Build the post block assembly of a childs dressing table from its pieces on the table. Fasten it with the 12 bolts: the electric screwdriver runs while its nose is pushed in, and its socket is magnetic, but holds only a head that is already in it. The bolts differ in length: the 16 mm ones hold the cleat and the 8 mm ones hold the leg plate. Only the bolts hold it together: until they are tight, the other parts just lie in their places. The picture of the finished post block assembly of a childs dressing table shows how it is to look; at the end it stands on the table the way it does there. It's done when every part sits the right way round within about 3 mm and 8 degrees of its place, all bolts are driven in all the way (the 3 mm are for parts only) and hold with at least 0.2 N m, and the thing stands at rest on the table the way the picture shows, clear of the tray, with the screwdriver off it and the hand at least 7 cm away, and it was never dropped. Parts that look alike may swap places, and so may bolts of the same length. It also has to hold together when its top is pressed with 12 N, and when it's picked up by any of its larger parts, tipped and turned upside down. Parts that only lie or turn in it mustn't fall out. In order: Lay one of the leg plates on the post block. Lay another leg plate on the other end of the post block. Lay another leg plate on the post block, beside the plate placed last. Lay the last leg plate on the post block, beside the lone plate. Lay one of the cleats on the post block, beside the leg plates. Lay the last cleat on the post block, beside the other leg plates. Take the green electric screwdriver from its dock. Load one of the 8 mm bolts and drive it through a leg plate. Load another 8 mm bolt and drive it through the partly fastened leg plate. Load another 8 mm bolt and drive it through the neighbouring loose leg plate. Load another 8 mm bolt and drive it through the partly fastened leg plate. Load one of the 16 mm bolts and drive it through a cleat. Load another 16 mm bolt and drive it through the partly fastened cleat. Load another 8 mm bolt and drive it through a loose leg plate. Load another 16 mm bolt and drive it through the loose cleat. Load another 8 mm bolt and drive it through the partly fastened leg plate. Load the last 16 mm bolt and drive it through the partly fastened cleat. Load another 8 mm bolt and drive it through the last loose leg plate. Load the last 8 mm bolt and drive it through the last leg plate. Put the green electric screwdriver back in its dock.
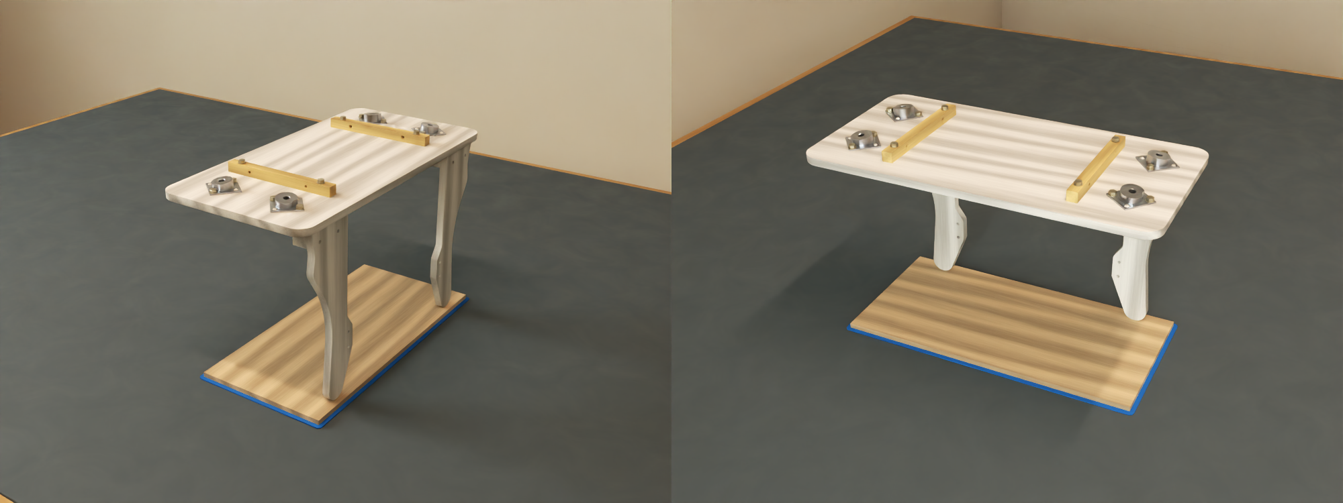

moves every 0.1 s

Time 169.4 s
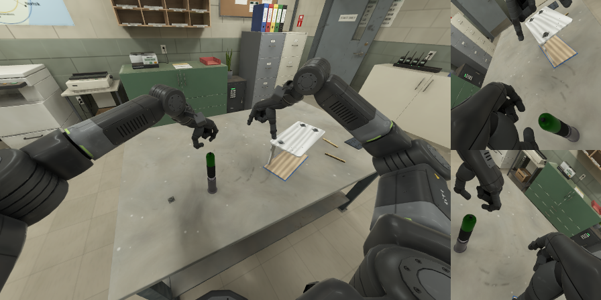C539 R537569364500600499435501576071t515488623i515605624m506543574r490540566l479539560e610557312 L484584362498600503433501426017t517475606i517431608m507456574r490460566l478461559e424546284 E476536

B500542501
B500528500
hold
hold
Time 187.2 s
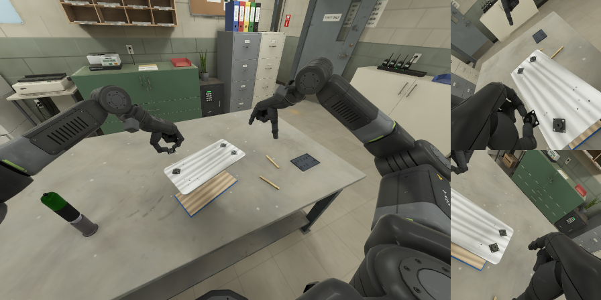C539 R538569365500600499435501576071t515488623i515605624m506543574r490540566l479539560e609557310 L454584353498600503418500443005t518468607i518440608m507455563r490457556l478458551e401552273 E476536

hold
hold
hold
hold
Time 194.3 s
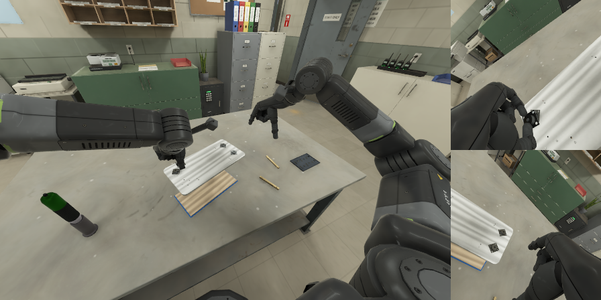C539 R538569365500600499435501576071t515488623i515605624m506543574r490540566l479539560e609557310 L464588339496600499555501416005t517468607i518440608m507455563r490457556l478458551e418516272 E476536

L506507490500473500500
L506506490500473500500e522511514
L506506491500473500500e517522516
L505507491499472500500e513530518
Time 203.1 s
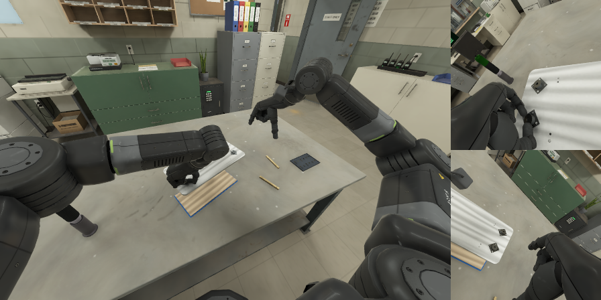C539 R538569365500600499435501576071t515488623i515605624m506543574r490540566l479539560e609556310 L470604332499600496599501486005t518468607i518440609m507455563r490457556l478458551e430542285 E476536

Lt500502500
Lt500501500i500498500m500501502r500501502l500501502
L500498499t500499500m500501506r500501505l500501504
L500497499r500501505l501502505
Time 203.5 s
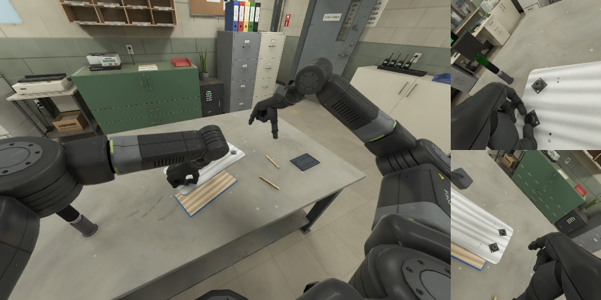C539 R538569365500600499435501576071t515488623i515605624m506543574r490540566l479539560e609556310 L470604332499600496599501486008t518469607i518438608m507456565r490458559l478459553e430542285 E476536

L500496499m500500506r500501505l501502505
L500495498i500500499m500500505r500501504l500501504
L499493498t499504500i499496499m499501505r500501504l500500503
L499492498t499507500i499493499
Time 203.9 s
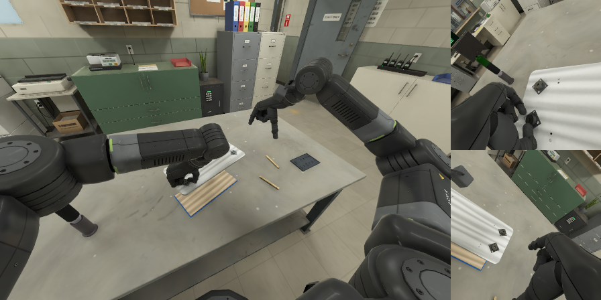C539 R538569365500600499435501576071t515488623i515605624m506543574r490540566l479539560e609556310 L470602332499600496599501486007t518469607i518437608m507456572r490459564l479461558e430541285 E476536

L499489499i499494500
L500484499
L500483499
L500488499
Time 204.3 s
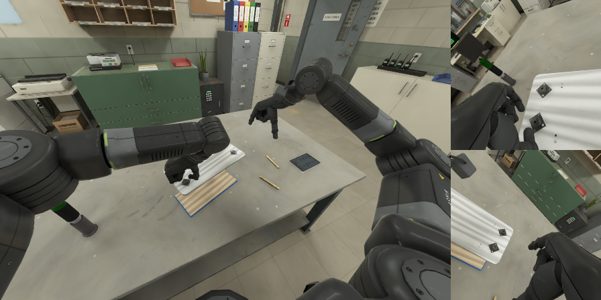C539 R538569365500600499435501576071t515488623i515605624m506543574r490540566l479539560e609556310 L470597332499600496599501486016t517475607i517431608m506457574r490459566l479461559e430539285 E476536

hold
hold
hold
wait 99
Rt500501500i500497501 L499499498
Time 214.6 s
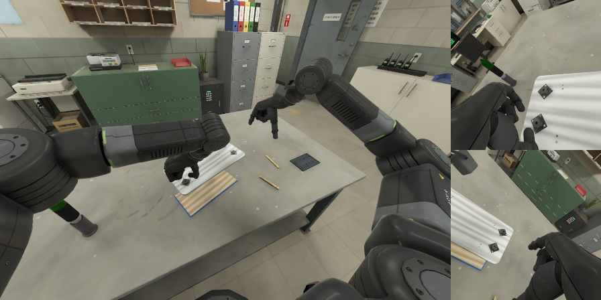C539 R538569365500600499435501576071t515488623i515605624m506543574r490540566l479539560e609556310 L470596332499600496599501486016t517475607i517431608m506457574r490459566l479461559e430538285 E476536

R501502501500503500500i500495501l500500499 L495497496500502500500
R503507504500507500500t500509503i500488503m500500499r500501499 L489494492500505500500
R507517508500515500500t500519504i500479503m500500497r500500497l501500497 L479487486500510500500e474484489
R510526513500522500500t500526504i501473501m500500497r500500497 L469481480500514500500e464466479
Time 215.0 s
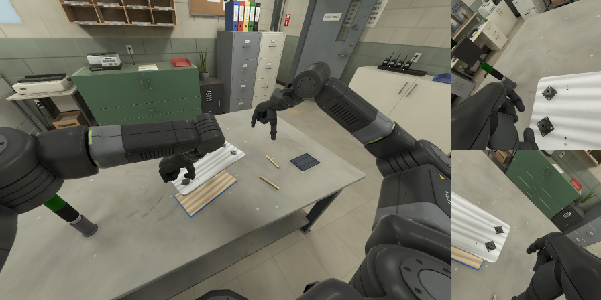C539 R539573367499600498442501582055t515497625i515591627m506543573r490540565l479539559e609557309 L466594329498600496598501479016t517475607i517431608m506457574r490459566l479461559e424536282 E476536

R513533517500528500500t500526502i501475499m500500497r500500497l501500497e503507496 L461476476501518500500e459452468
R515537519501531499500t501527499i502476496m500500497r500500497l501500497 L457475472500520500500e454455460
R516540521500533499500t501516497i501487496m500500497r500500497 L456475470499521500500
R516537522501533500500t501515495i501488495m500500497r500500497l500500498 L456472470499521499500
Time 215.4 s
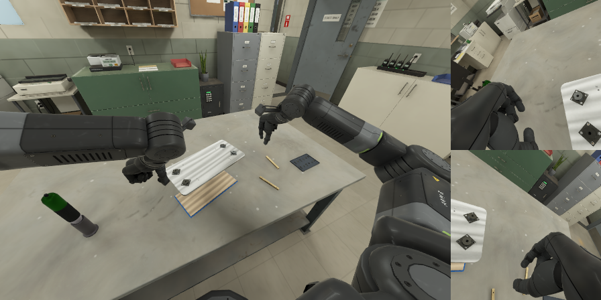C539 R544587374499600498479501598007t516529626i517560624m506543569r490540561l480539555e609560309 L450585319497600497589501455016t517475607i517431608m506457574r490459566l479461559e406521268 E476536

R517539523500534500500t501509495m500500497r500500497l500500498 L455473470500522500500
R517539522501533499500t497472499i498532502m500500503r500500502l499501505 L455474471500521500500e451495441
R517539522500533499500l499501505e484514513 L455474471500521500500
R517539521500533499500r500500503 L455474471499521500500
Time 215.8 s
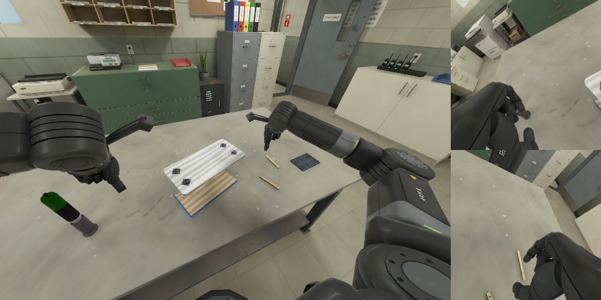C539 R549603383498600499524502597033t514514624i515582625m506543570r490540562l479539558e605565313 L433575308497600498572501431016t517475607i517431608m506457574r490459566l479461559e386518245 E476536

R516537522501533500500t500490499m500500505r500500502l500500502 L455472471500522500500
R516539521501533499500r500500502 L455473471500522500500
R516539521500533499500r500500502 L455473471500521500500
R517538521500533499500t501500500r500500502 L455474471500521500500
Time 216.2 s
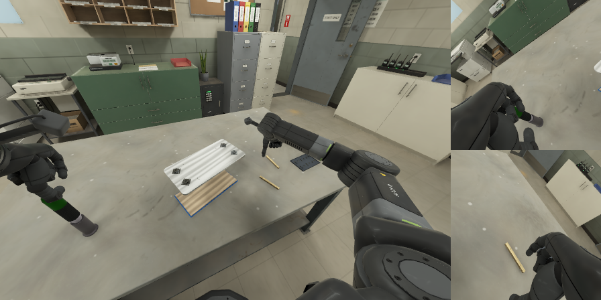C539 R555618394498600500564501577047t514504623i515590625m506543574r490540564l478539560e595572319 L415564297497600499549501413016t517475607i517431608m506457574r490459566l479461559e373525218 E476536

R515538519500530500500t501500500 L457475472500521500500e489523443
R513539517500526500500 L459477474500520501500
R509537512500519499500 L467481479500516501500
R506535506500512499500 L477487485500511500500
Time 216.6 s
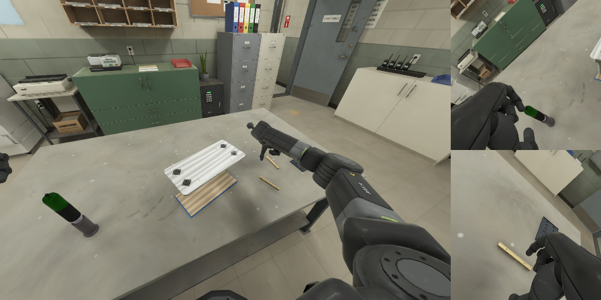C539 R559634402498600500587502550047t515504623i515590625m506543575r490540566l478539560e582579324 L399556287496600500525501403016t517475607i517431608m506457574r490459566l479461559e370535199 E476536

R503528503 L488492492499506500500
R501520501501502500500 L495496496
R500510500 L500498498500501501500
hold
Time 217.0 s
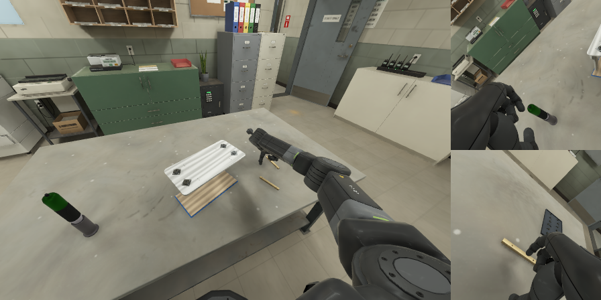C539 R560643403499600500589501545047t515504623i515590625m506543575r490540566l478539560e578582324 L395554285496600500520500402016t517475607i517431608m506457574r490459566l479461559e370536196 E476536

L501499499
hold
hold
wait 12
R504500501
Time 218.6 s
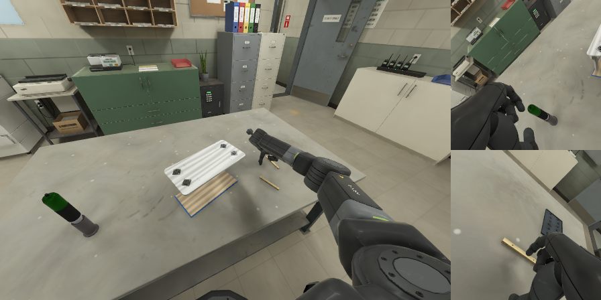C539 R560643403499600501589501545047t515504623i515590625m506543575r490540566l478539560e578583324 L395554285496600500519501402016t517475607i517431608m506457574r490459566l479461559e370536197 E476536

R509501504500501500500
R512504507
R512506507
R509508505
